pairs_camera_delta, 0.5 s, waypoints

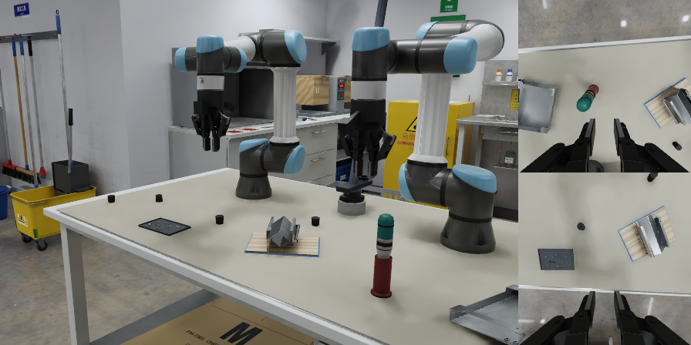R -138 -87 1322, -1 99 17, 81 10 -58, 27. L 238 -14 1026, 1 98 21, -72 -14 68, 26. Camera 503, 0 -98 -22

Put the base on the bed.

R: position x=+107 y=+38 z=-43 rotation rx=-3.8 ry=-4.4 rz=-1.1 | L: position x=+84 y=+60 z=-56 rotation rx=-2.0 ry=+4.8 rz=-0.6
